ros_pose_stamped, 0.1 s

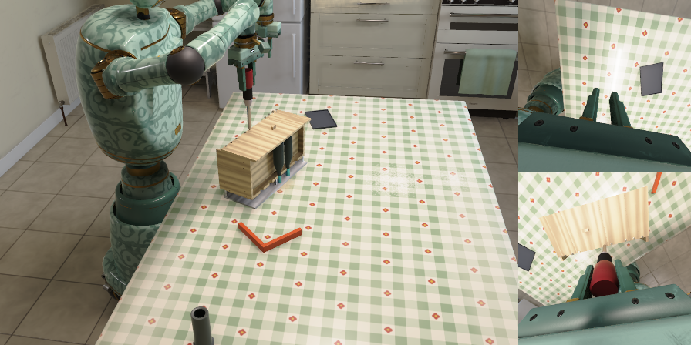R 436 -100 1093, 0 0 -100, -40 -92 0, 36. L 398 375 1013, 0 0 -100, 100 -9 0, 20. Base. Camera 793 -1544 1723, -19 82 -54, 98 20 -4
right_pose: {position: {x: 0.4358, y: -0.0998, z: 1.0929}, orientation: {x: -0.979, y: 0.205, z: 0.000, w: 0.002}}
right_gripper: {position: 0.0361}
left_pose: {position: {x: 0.3975, y: 0.3754, z: 1.0128}, orientation: {x: 0.738, y: 0.674, z: -0.002, w: 0.001}}
left_gripper: {position: 0.0197}
base: {forward: 0.0000, left: 0.0000, turn_left: 0.000}

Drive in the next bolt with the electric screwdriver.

right_pose: {position: {x: 0.4363, y: -0.0997, z: 1.0878}, orientation: {x: -0.979, y: 0.205, z: 0.002, w: 0.001}}
right_gripper: {position: 0.0261}
left_pose: {position: {x: 0.3978, y: 0.3753, z: 1.0127}, orientation: {x: 0.738, y: 0.674, z: -0.002, w: 0.001}}
